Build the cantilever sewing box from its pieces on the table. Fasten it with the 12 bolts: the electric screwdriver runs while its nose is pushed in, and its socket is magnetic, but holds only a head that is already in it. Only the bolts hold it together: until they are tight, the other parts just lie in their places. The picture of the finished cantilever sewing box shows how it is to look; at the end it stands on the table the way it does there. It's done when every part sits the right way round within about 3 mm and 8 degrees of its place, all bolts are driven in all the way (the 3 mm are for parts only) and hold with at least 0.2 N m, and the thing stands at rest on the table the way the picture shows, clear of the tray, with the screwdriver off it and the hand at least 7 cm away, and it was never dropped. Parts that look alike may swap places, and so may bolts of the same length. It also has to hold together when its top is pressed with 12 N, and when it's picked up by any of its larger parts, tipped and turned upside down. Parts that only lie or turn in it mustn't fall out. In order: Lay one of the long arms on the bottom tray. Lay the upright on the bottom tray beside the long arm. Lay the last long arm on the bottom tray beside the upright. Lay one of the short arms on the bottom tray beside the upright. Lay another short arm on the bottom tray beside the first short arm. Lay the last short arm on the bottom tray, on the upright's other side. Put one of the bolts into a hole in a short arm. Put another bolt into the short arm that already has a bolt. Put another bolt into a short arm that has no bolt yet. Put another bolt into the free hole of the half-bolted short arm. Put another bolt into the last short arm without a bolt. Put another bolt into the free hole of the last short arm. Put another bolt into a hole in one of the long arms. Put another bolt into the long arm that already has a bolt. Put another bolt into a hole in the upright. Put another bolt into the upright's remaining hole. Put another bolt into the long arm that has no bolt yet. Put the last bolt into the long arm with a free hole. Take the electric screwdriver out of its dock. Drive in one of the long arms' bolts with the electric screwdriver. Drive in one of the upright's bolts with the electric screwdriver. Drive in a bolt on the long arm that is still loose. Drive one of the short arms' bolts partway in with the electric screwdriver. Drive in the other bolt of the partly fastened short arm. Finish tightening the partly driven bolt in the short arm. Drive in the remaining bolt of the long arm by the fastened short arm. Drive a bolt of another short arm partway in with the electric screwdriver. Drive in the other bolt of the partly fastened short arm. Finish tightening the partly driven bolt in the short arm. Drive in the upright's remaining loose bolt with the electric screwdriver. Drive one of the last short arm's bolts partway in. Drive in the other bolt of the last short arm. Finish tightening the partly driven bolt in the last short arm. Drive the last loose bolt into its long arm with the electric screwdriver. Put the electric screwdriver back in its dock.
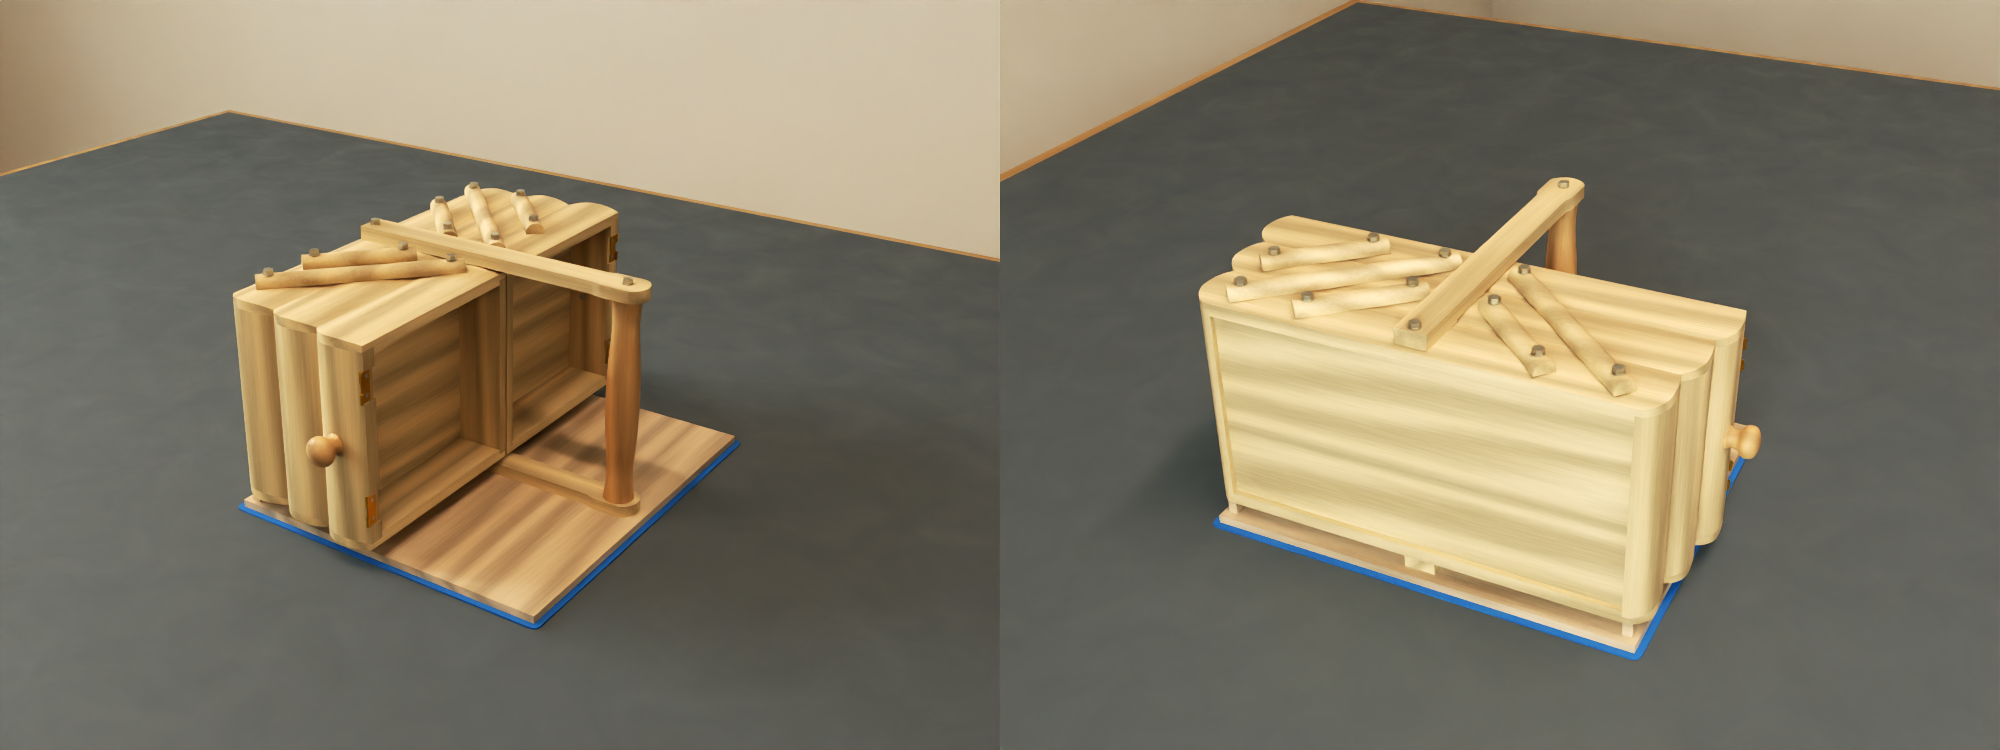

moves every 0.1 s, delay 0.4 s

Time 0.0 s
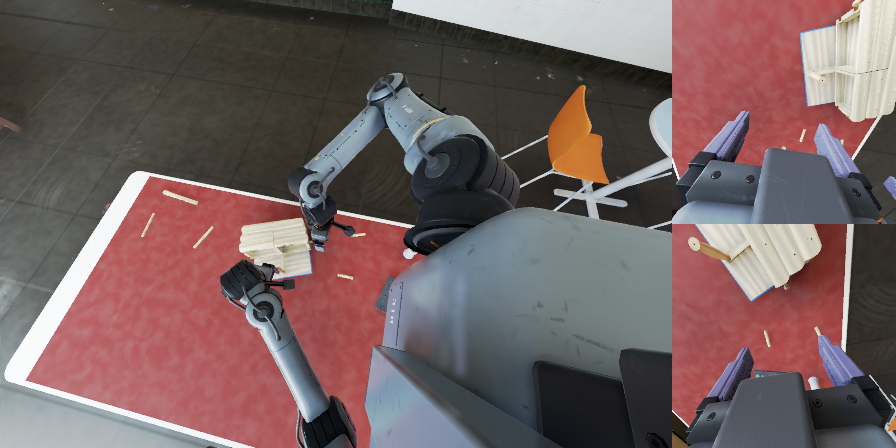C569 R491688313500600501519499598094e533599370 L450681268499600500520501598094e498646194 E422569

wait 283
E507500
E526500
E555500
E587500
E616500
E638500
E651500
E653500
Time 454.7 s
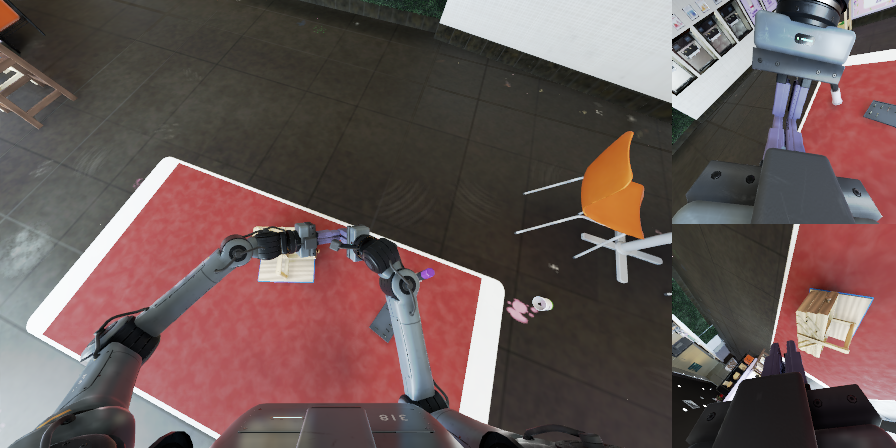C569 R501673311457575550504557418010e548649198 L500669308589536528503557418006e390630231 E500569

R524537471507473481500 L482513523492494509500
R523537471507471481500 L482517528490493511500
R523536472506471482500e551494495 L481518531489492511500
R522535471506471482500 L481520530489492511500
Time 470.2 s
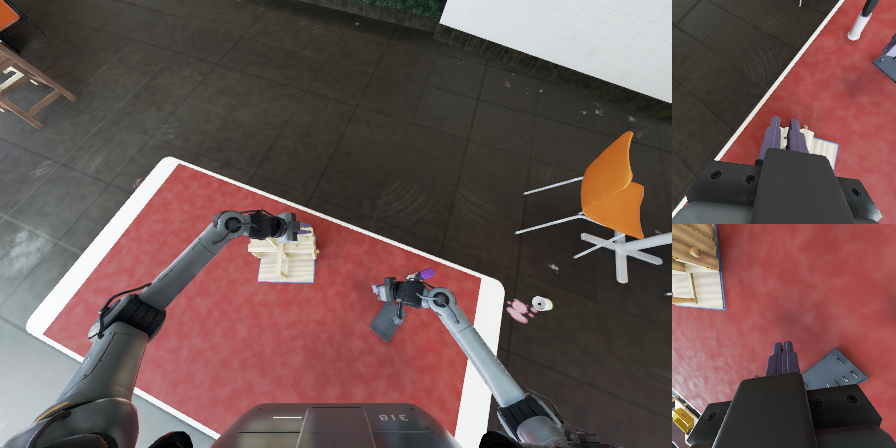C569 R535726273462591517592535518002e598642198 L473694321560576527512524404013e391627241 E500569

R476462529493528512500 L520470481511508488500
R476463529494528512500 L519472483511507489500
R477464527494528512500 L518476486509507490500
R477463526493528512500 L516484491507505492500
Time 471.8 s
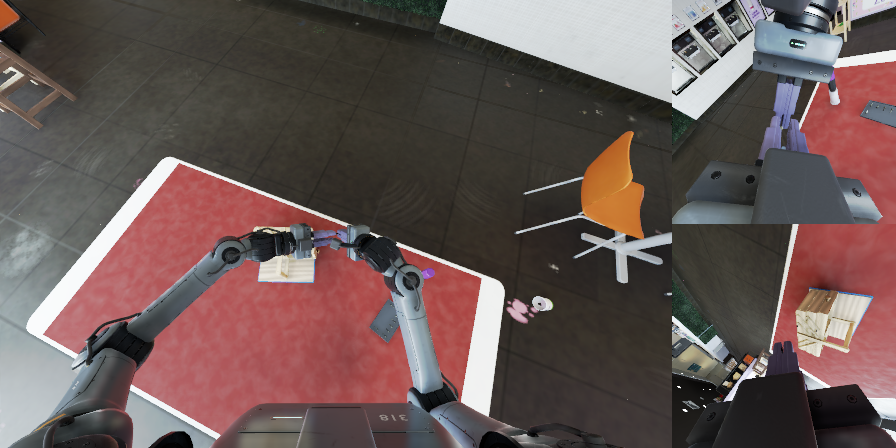C569 R501672311457575549504556417002e554650202 L497667306589536528503557418013e388630229 E500569

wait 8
L501502501
L503503503
L506504504
L508505503
L507505502
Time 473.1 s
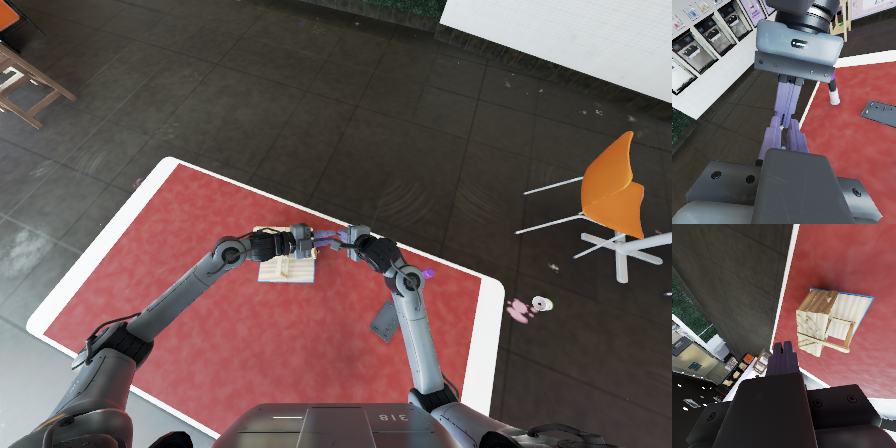C569 R501673311456575550504557418002e554650201 L497667306589536528503557418013e388630229 E500569

L505504502
hold
hold
L500500500
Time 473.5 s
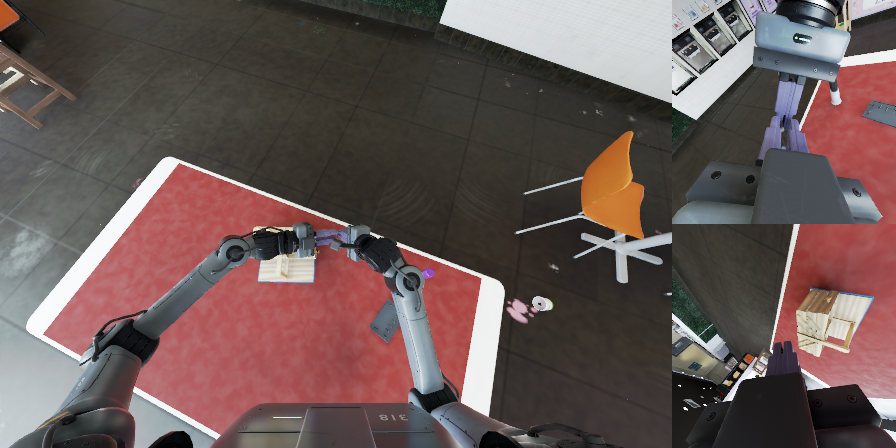C569 R501673311456575550504557418002e554650201 L499669308589536528503557418013e390631230 E500569

hold
hold
hold
hold
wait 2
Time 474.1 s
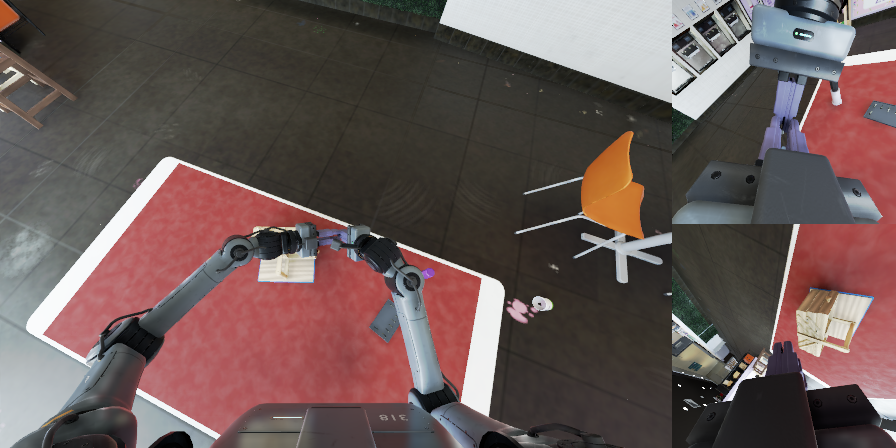C569 R501673311456575550504557418002e554650201 L500670308589536528503557418013e391632231 E500569

hold
hold
L499499500
L499498500
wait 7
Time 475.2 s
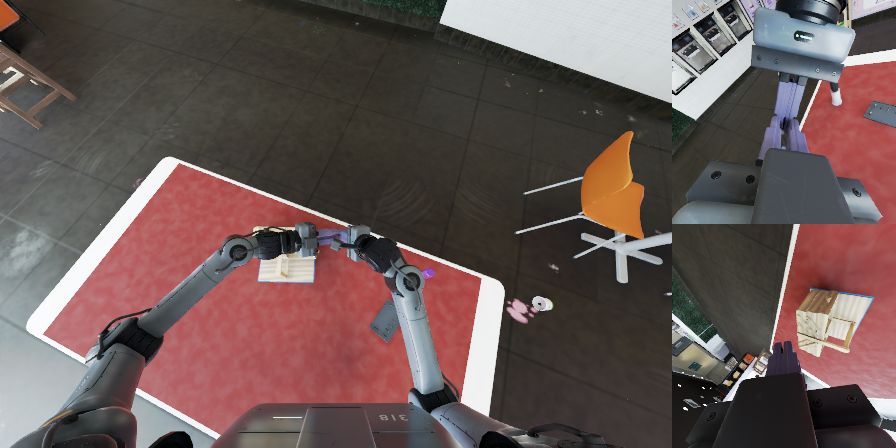C569 R501673311456575550504557418002e554650201 L500669308589536528503557418013e391632231 E500569

hold
hold
hold
L500500500501500500487
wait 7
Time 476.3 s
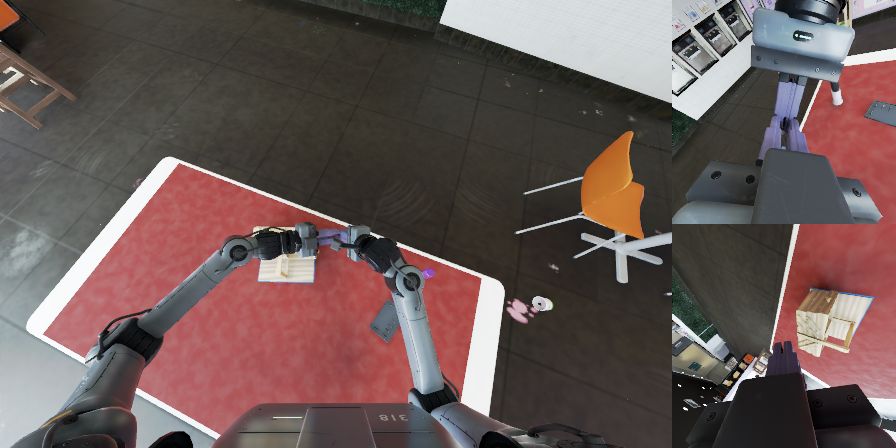C569 R501673311456575550504557418002e554650201 L500669308589536529503558419009e391632231 E500569

hold
hold
hold
hold
R500500500500500500515
R500500500500500500508
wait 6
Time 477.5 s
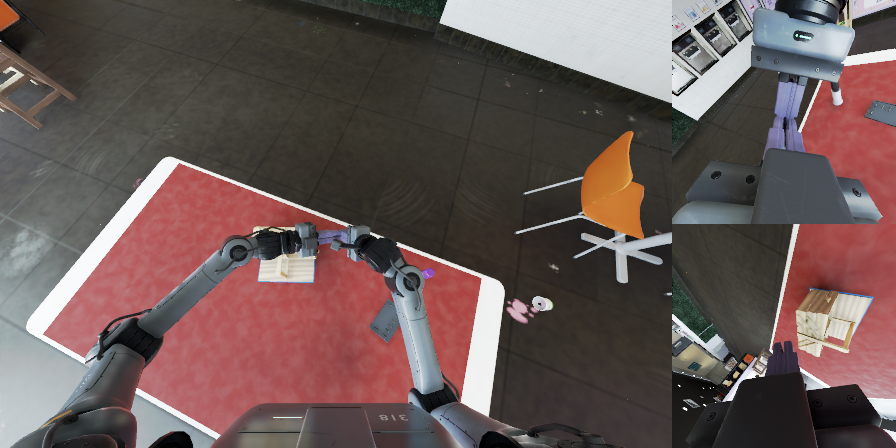C569 R501673311456575550504557418009e554650201 L500669308589536529503558418006e391632230 E500569

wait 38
R502502501 L499499499
R506506502500501500500 L496498498499500500500
R512513499501503500500 L493498499498499501500
R519522492502506500500 L489499503497497502500
R524528483502509500500 L486502508496496503500
R527530476502511500500 L482506514494494505500
R528531472501512500500 L480510520492492507500
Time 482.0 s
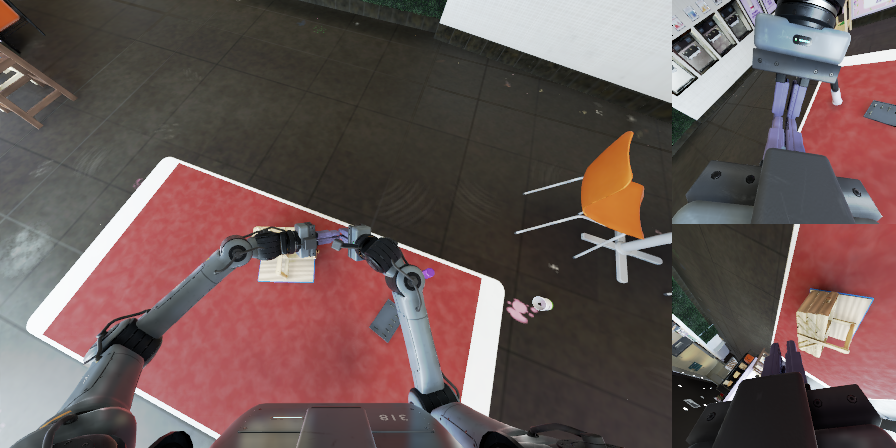C569 R502674312457575550503557418010e555650201 L499669308589536528503557418006e390631230 E500569

R527530470499511500500 L480513524490490508500
R525530469497510499500 L479516526489489509500
R525532467495510498500e507488472 L476517525488489509500
R525534466493510498500 L474519522488490509500
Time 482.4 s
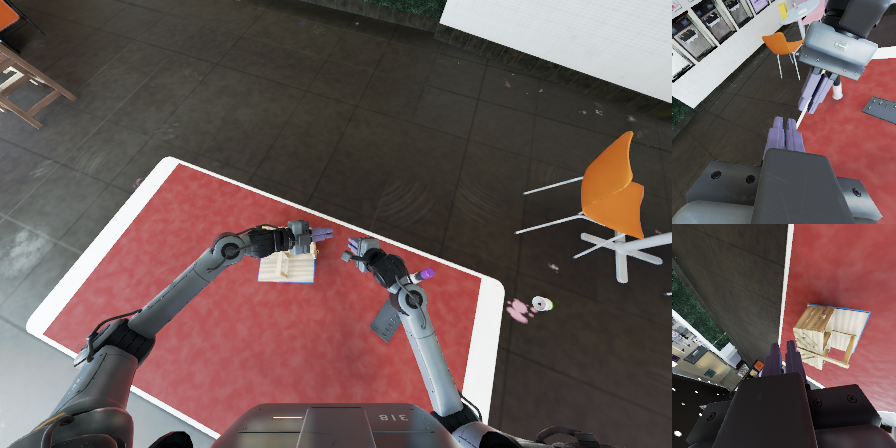C569 R512685306463573557493559420010e566649190 L493670311585542531506552415006e388629230 E500569

R526534466492510498500 L474521520489490509500
R527533466491509498500 L474523518489489509500
R526532467489509498500 L473524516489489509500
R526533467487510497500e500495490 L472525513489490509500
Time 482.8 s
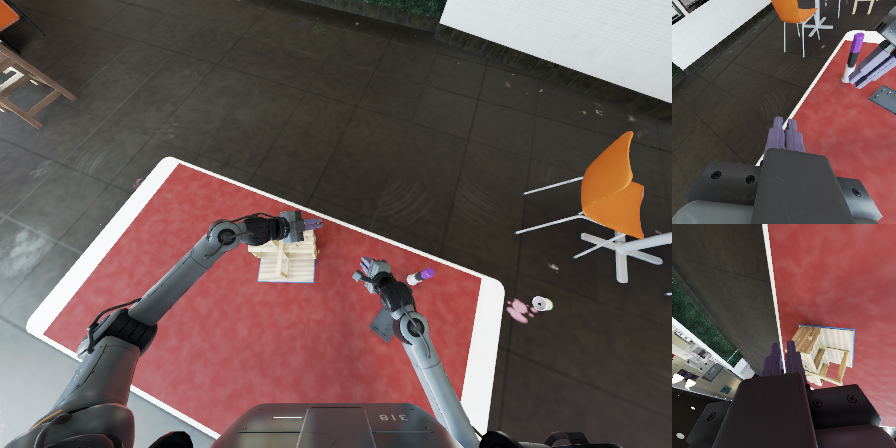C569 R524699292473576559481556419010e571643175 L483677322574558535514538409006e389628236 E500569

R525535465486510496500 L472524510489489509500
R525535463485510496500 L474525505489489509500
R525533463483511496500 L475527498488489509500
R525532465482511494500e497503505 L476527493489490509500
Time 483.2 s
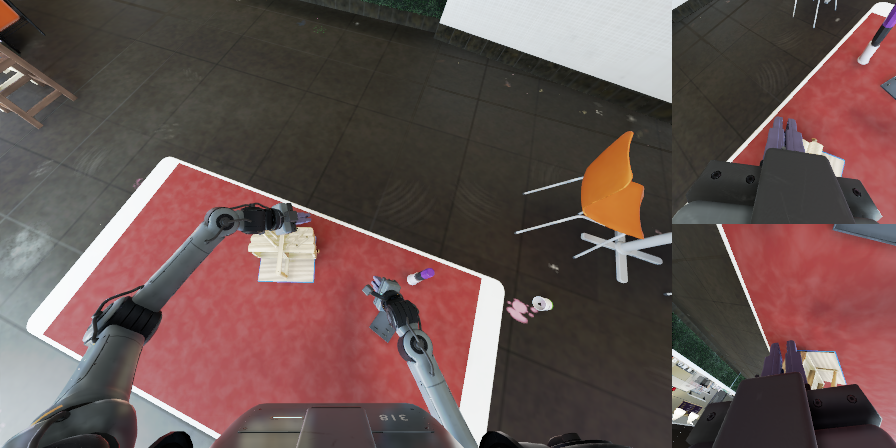C569 R536714278484585550471545415010e571639167 L471687329560572535525524406006e391626242 E500569

R524533467480511493500 L478527488489490509500
R524533467479511492500 L481527485490491508500
R525531468478511492500 L485525487492492507500
R522527472481510492500 L489521490494494505500
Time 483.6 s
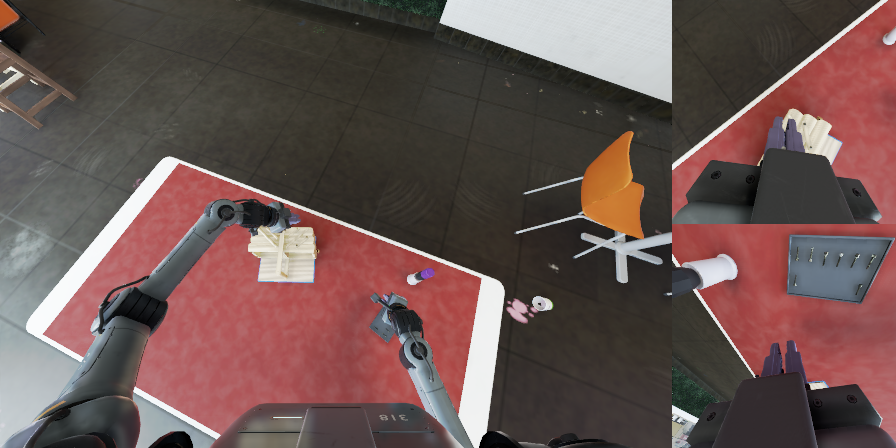C569 R548729262496595531459527413010e569638164 L459698331544585529538512408006e394625246 E500569

R515523481486507494500 L493516494496497503500
R508518489492504497500e502506515 L496511497498498502500
R503512495 L499506499
R502507499499500499500 L500503499
